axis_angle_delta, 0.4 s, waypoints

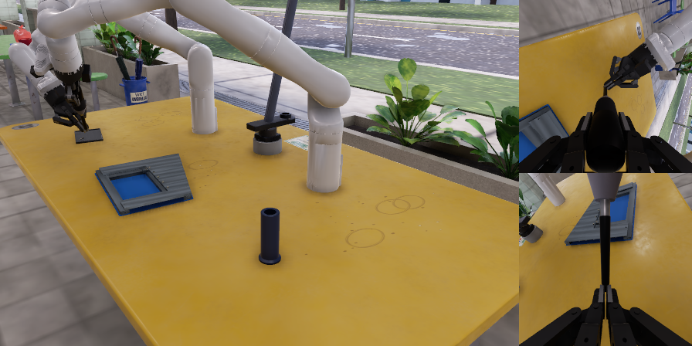R 517 -338 107, -31 67 -67, 93 7 -36, 2. L 560 -194 244, -23 -64 -74, -38 -64 67, 37. Camera 914 1144 536, -56 -73 -39, -79 61 0

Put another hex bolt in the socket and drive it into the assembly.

right position: 0.0 0.1 0.1; rotation: 1.00 0.10 0.00 0.2; gripper: 0.0
left position: 0.0 -0.1 0.0; rotation: -0.24 -0.62 -0.75 17.9; gripper: 0.0
